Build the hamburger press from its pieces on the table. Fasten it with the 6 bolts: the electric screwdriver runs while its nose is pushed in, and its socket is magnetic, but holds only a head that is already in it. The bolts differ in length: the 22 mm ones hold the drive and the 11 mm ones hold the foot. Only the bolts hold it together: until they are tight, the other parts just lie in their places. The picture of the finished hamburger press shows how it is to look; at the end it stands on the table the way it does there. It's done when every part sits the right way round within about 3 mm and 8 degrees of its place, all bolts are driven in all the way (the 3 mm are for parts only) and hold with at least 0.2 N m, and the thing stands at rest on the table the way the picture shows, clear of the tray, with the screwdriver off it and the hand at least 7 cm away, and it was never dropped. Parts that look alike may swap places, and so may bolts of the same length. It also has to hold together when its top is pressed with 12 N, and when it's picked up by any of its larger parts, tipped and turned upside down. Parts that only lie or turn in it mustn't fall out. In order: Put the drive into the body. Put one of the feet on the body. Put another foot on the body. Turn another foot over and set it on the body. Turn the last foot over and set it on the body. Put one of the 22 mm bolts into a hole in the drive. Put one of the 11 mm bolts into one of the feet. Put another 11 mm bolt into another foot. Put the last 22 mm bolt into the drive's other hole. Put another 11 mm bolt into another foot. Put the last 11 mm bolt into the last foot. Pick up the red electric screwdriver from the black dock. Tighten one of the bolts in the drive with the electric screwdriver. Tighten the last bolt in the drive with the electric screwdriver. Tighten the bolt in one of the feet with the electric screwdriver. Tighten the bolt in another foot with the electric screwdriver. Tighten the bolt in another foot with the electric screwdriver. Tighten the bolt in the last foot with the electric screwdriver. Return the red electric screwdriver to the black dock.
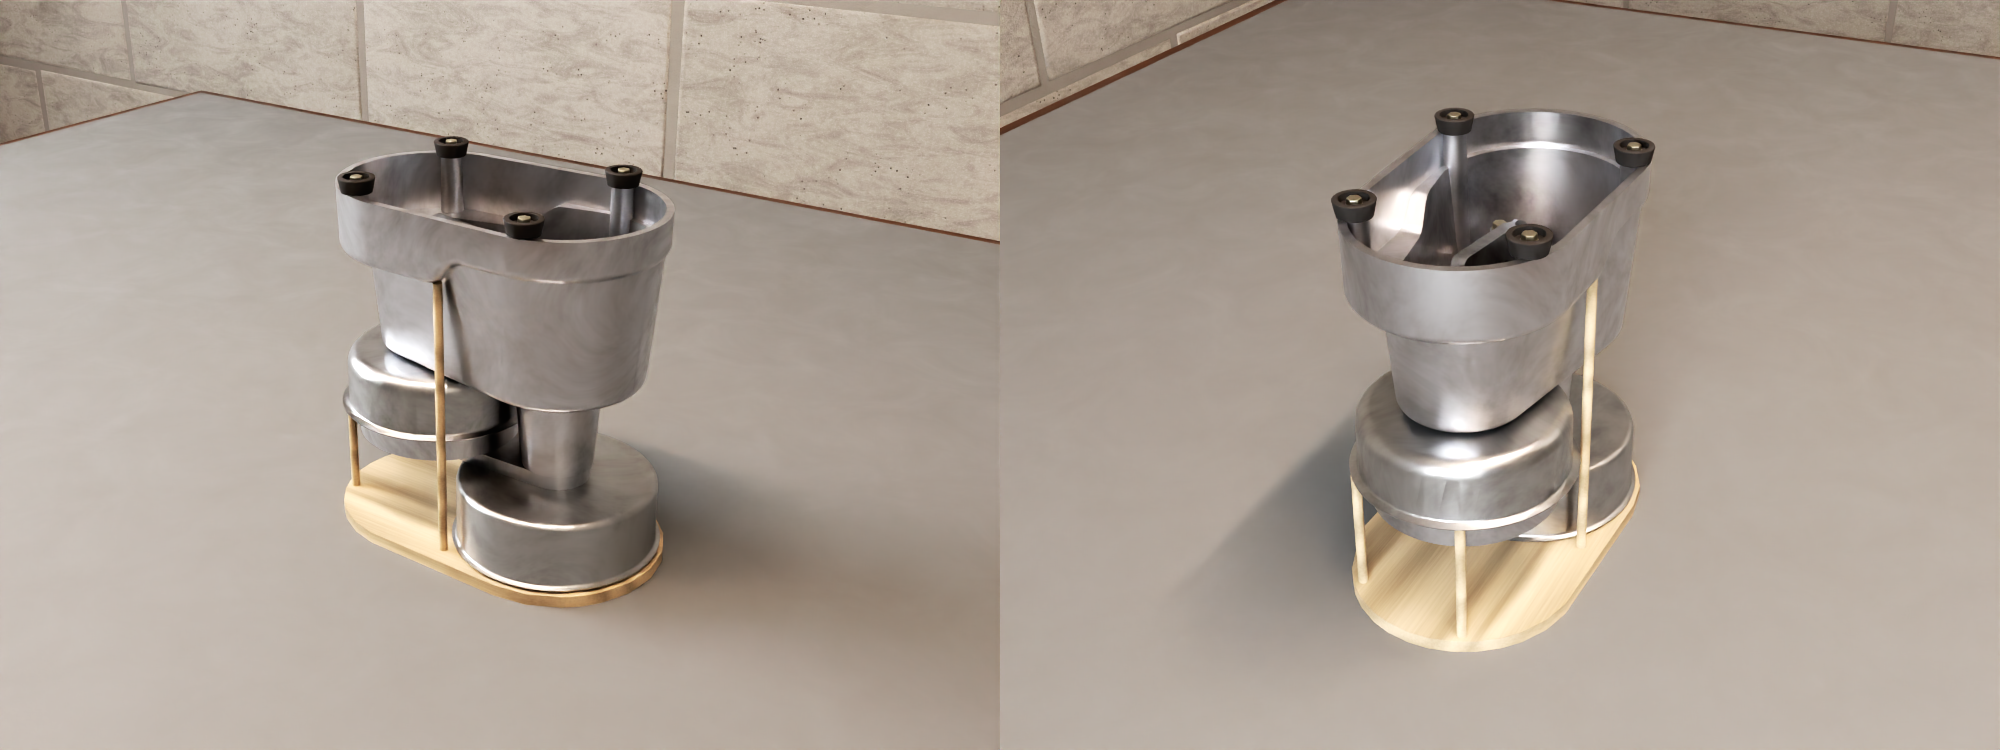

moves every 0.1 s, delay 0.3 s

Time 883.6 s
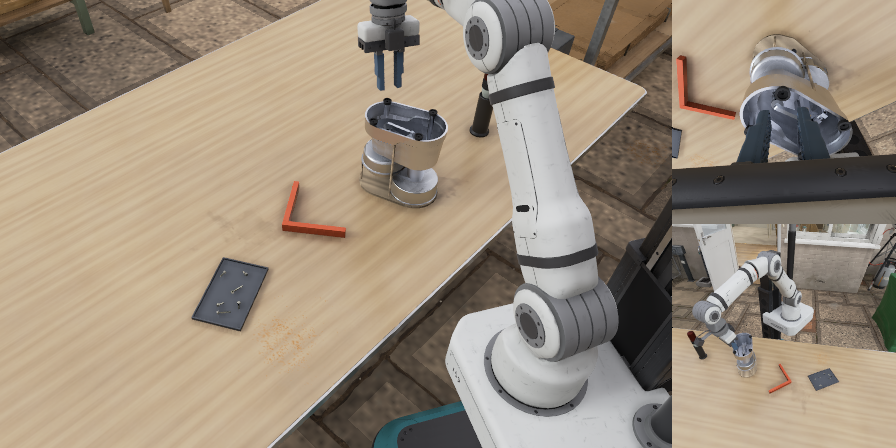C548 R529675504507597477596499527025e558603433

R500469500e499459503
R500472500499500500500e499459504
R500477501e499462505
R500484501e498467505
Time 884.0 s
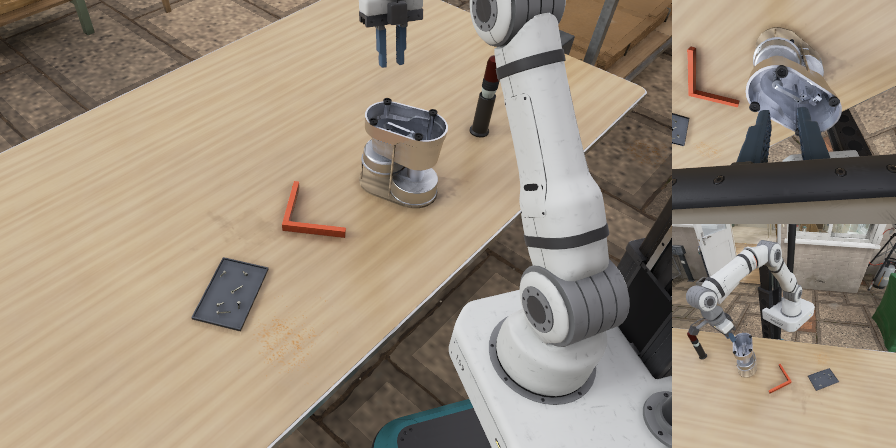C548 R529663504507597477596500527025e558593432

R500492501e498475505
Re499484503
hold
hold
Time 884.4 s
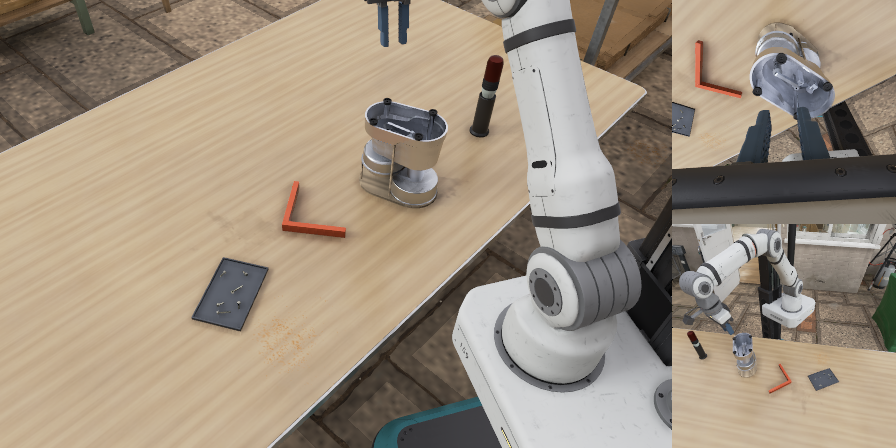C548 R529652504507597477596500527025e559583432

hold
hold
hold
hold
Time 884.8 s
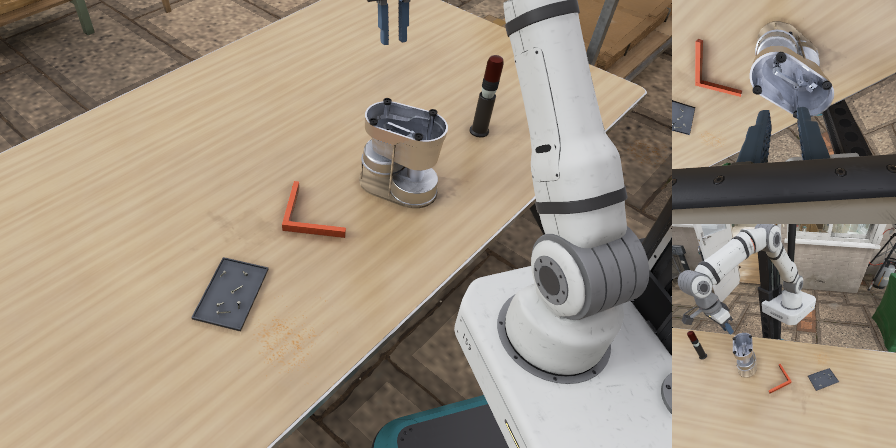C548 R529651504507597476596500527025e558579433

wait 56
R500500500500500500497
R498498497500497499500
R496496494501493498500
R490496486501487495497
R482497477501481492500
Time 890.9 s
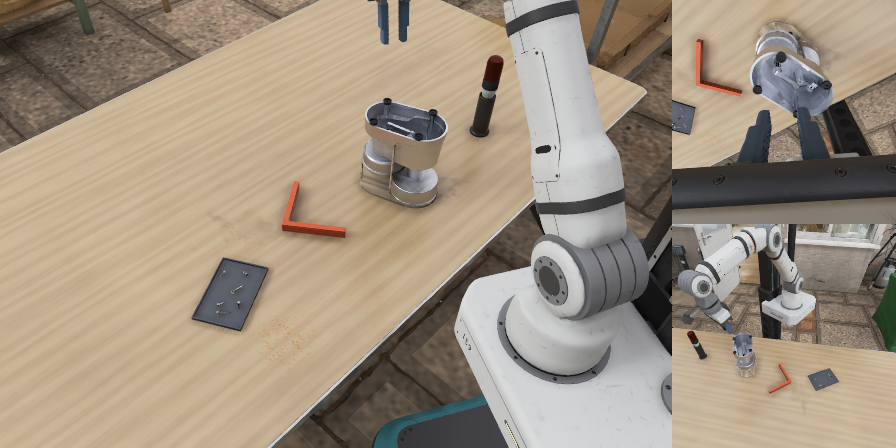C548 R529651504507597476596500527025e558579433

R475501469500477491497
R471505465498476491500
R470508463497478491497
R470511463496479491500
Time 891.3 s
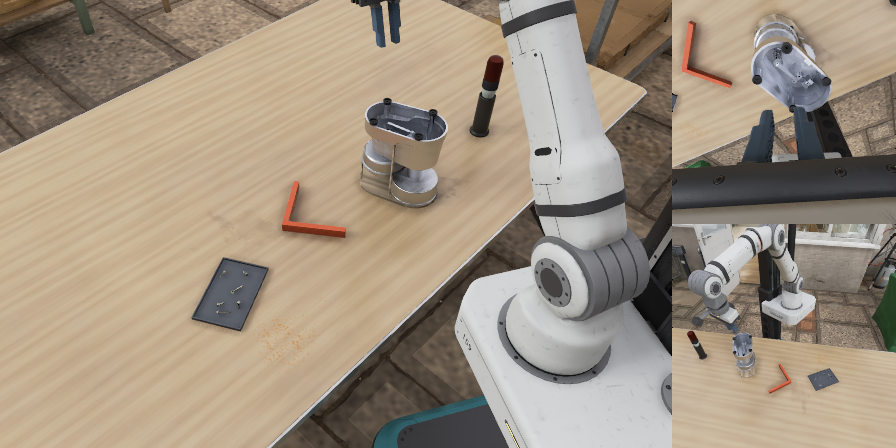C548 R526650500515597479591495540019e554576428

R470513464496479492497
R470515466496480492500
R470516467496481492500
R471517467496481492500
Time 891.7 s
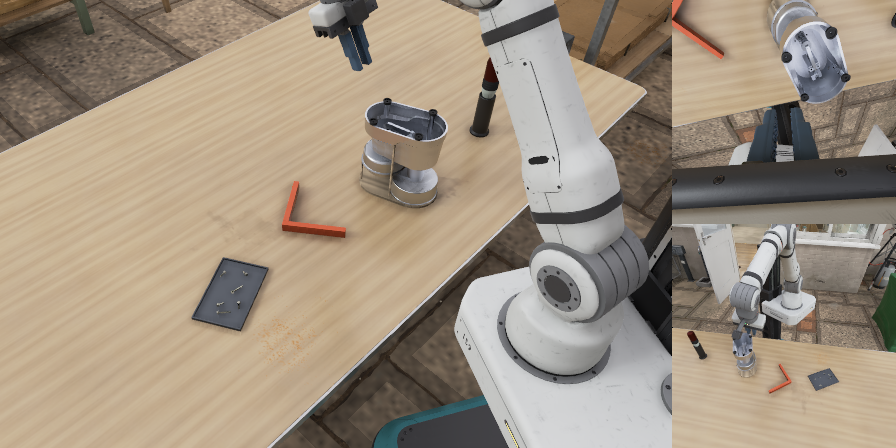C548 R512653483536592485568484571013e545575420

R471518466497481492500
R470520465497481493500
R469521465497481493500
R470523466498482492500
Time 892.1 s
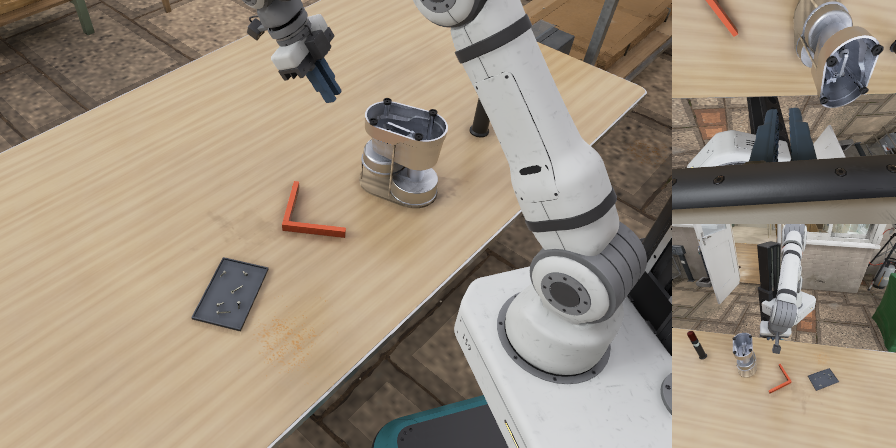C548 R501659470549587492546482587010e534577414

R471524468498482492500
R472524469498482492500
R474524468498483493500
R475525467499483493500
